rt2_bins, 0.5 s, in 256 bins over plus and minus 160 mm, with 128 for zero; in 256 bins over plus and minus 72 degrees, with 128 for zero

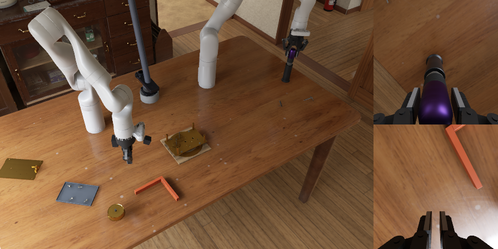R 431 -311 122, 0 0 -100, 87 -50 0, 10. L 270 730 179, 0 -3 -100, -59 -81 2, 41. Camera 1343 -610 1194, -61 39 -69, 53 85 0

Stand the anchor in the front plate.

0 128 128 128 128 128 128 225 128 128 139 128 128 128 98
